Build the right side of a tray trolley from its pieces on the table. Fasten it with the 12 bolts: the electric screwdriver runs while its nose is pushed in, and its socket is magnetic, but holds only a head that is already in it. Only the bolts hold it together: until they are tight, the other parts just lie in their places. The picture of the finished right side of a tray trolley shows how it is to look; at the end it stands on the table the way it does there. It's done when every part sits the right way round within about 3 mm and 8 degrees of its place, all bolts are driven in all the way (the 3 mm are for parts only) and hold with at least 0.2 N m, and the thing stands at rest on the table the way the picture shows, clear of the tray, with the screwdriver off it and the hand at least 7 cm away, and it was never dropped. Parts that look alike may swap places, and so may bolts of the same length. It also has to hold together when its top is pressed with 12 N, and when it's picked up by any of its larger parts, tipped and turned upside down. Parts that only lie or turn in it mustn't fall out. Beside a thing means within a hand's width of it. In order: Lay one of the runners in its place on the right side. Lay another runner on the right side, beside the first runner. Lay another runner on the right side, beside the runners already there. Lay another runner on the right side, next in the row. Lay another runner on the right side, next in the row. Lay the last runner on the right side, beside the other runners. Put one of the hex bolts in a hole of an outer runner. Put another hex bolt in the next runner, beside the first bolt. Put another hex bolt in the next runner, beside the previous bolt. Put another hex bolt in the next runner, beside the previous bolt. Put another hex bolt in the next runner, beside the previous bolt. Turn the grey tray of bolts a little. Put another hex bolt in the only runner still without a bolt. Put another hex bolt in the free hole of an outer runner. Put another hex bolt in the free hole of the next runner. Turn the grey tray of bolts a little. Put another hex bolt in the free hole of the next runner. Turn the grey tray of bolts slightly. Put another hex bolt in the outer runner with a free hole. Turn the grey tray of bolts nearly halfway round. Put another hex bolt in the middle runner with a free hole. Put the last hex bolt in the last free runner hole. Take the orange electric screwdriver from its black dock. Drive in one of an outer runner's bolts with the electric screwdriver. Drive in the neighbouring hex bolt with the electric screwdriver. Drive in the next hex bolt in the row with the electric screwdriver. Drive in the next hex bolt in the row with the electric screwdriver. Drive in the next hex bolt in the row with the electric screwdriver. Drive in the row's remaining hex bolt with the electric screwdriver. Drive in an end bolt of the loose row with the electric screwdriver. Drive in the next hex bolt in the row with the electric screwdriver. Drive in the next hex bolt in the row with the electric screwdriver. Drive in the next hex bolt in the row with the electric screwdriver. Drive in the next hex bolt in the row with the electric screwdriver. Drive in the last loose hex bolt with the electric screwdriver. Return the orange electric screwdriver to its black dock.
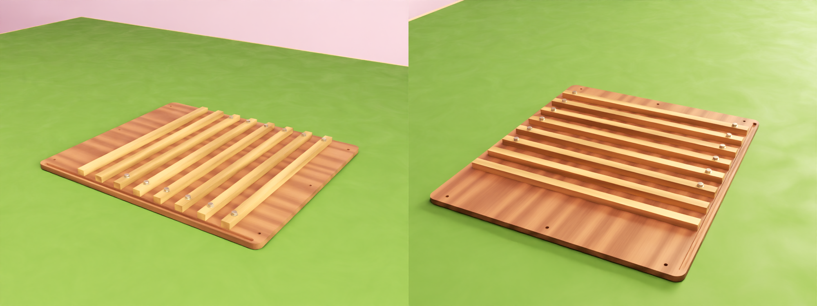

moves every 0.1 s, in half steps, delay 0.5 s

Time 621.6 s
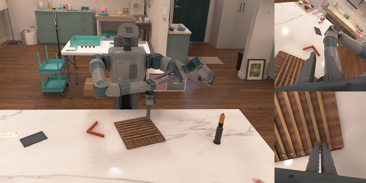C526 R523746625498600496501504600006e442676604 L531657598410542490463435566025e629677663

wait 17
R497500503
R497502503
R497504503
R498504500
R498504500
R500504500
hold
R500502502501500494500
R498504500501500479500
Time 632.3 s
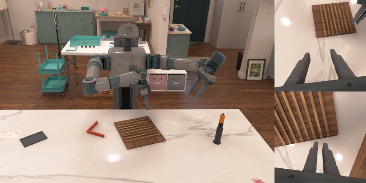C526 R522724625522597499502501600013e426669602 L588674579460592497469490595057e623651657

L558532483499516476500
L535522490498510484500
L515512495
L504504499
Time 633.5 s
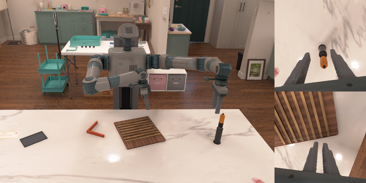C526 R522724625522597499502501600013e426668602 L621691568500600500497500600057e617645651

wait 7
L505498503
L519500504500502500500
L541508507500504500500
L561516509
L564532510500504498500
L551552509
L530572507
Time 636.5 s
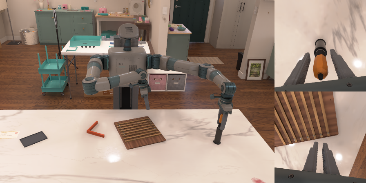C526 R522724625522597499502501600013e426668602 L635721570500600500501500600057e623660655

L498496500500500500490
L498496500500500500490
hold
hold
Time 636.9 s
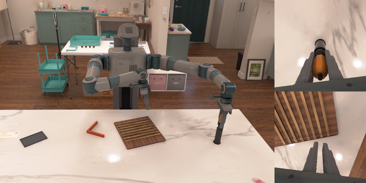C526 R522724625522597499502501600013e426668602 L635721570500600500501500600027e623660655

hold
hold
hold
hold
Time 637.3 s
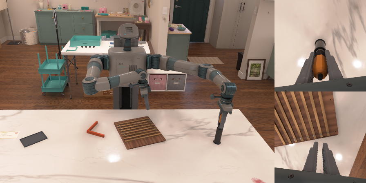C526 R522724625522597499502501600013e426668602 L635721570500600500501500600027e623660655

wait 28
R498498500502502500487
R496492501506506499500 L498486500
R494486499510512500500 L498472500e495482495
R488478501518522498500 L496450501
R484472504526532498500 L497430503
R476470503534544498500 L497414503
R474466502541550499500 L498400500
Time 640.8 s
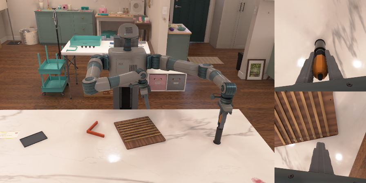C526 R522724625522597499502500600000e426668602 L635721570500600500501500600027e623660655

R469468501545554500500 L498396500
R469472501548554503500 L493400504
R469480501549554507500 L484416512500500498500
R471486500550554511500 L471436519
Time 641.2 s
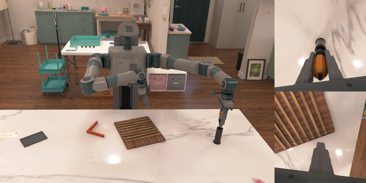C526 R520720625524597508517487598000e423668602 L635712570500600500501500600027e623656655

R469494501550552513500 L453464529500502500500
R469498501551550515500 L433486540500504500500
R469506501550548519500 L413504551500506500500
R471512500550546523500 L398512558500506502500
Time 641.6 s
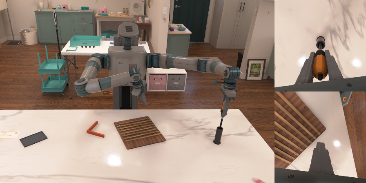C526 R515714625529592526548462579000e414671602 L634695570500600500500500600027e619647652

R469522501553546525500 L389516564501508504500e526514535
R469530501553544527500 L386518565503508503500
R467540499552540529500e476542510 L386518565502508502500
R467544499552538531500 L386518565502506502500
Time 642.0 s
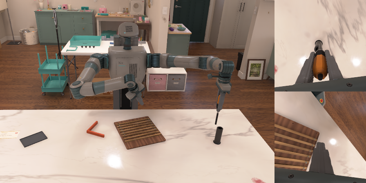C526 R510714624533583545573448544000e407676603 L626689575502600499502501600027e622645657

R467554499553536535500 L386518569500506502500
R469560499552534537500 L385518569500506502500
R471566498547528534500 L384518567500508502500e497500495
R475568498540524530500 L385518563502508502500
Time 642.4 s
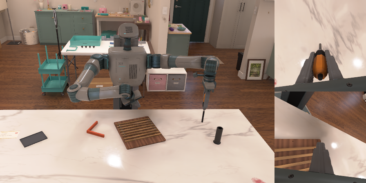C526 R505718624535571561589454503000e401684605 L606693586501600499507501600027e628647665

R481562498530518522500 L386518565503508503500
R488552501520512516500 L386518565503508503500
R492538502510506510500 L386518565502508502500
R497526503505502505500 L386518565500508502500e468492458
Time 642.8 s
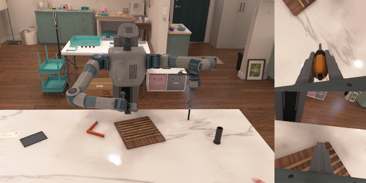C526 R499728623536557574593479471000e397692607 L586696597502600499511501599027e630649668

R498514502 L383520563500506502500
L385522563500506502500
L387522563502506502500e448490442
L391520560502508502500
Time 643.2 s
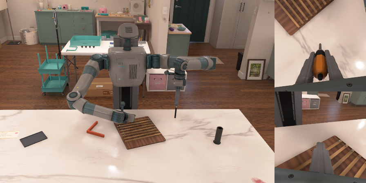C526 R496740623537547580591498459000e397700609 L566700608501600499516500599027e628648665

L402518555
L417514550500506502500
L437510537
L457506526
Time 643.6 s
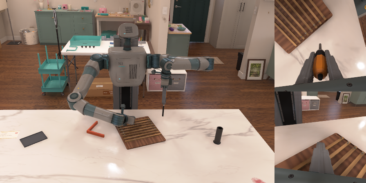C526 R496742623536546581591500459000e398702610 L545705619501600499520501598027e622647657

L476502514
hold
hold
hold
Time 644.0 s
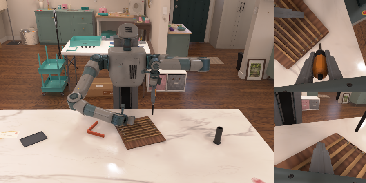C526 R496742623536547581591500459000e398702610 L529708629501600499524500597027e612645647

hold
hold
hold
hold
hold
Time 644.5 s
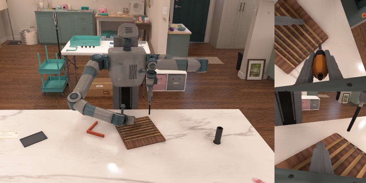C526 R496742623536547581591500459000e398702610 L525709631500600500524500597027e608644643

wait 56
R498504502 L498502502
R499514504 L496508501
R499522504 L496518501
R499524504e507508503 L496522501e499512494
R498520502 L498520500
R498514502
hold
R498510502
hold
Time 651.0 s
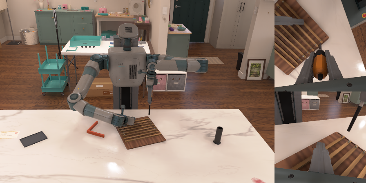C526 R496745623536547581591500459000e398703610 L525711631500600500524500597027e608645643

hold
hold
hold
hold
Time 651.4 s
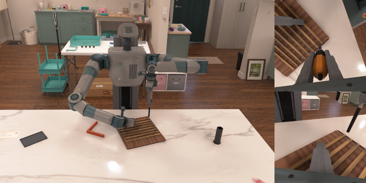C526 R496747623537546581591500459000e398704610 L524714631500600500524500597027e608647642

hold
hold
hold
hold
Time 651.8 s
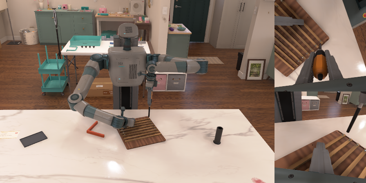C526 R496747623537546581591500459000e398704610 L524714630500600500524500597027e608647642

hold
hold
hold
hold
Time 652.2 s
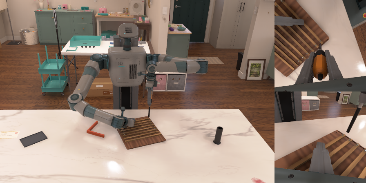C526 R496747623537545581591500459000e398704610 L524714630500600500524500597027e608647642

hold
hold
hold
hold
